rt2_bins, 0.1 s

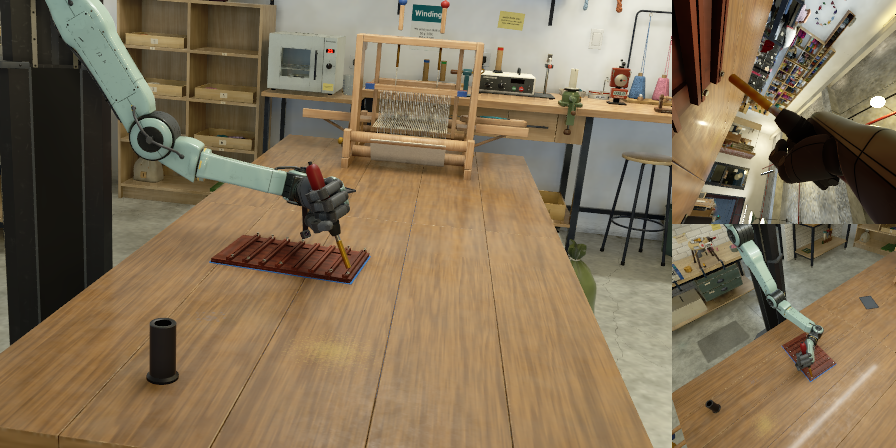R 548 419 146, 72 -69 -9, 67 67 32, 0, tips 44 78 122, 27 50 78, 7 48 78, -13 43 74. Base. Camera 1913 -158 566, -87 40 -28, 40 91 7

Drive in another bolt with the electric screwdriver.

0 124 136 131 123 132 131 255 128 128 128 128 128 128 128 128 128 128 128 128 128 128 128
